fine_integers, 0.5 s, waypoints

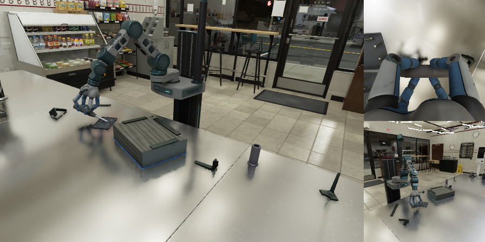R 685 -79 822, 30 -20 -93, -28 -95 12, 42, tips 0 -31 155, 31 0 155, 0 30 155, -31 0 155. Base. Camera 1299 1162 1358, -70 -58 -41, -65 76 5
68461,-7947,82240,29081,-3796,4984,4233,0,-3100,15503,3099,0,15510,0,3033,15496,-3064,0,15530,0,0,0

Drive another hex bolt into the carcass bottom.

68999,-6846,82327,29209,-3272,5033,2737,0,-1318,14738,-121,100,13791,300,-270,13590,109,100,13748,0,0,0
